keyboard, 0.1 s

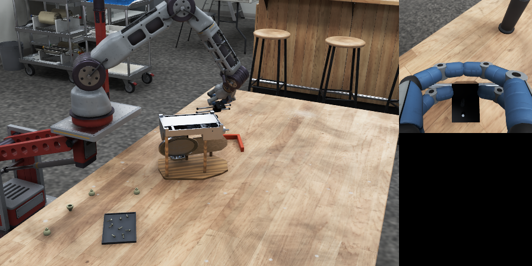R 96 740 2076, -28 66 70, 93 0 37, 0, tips 18 -7 129, 18 3 129, -18 23 129, -18 -24 130. Base. Camera 825, 1 40 92, 100 -2 0

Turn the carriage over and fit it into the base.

> w2 i4 q2 j2
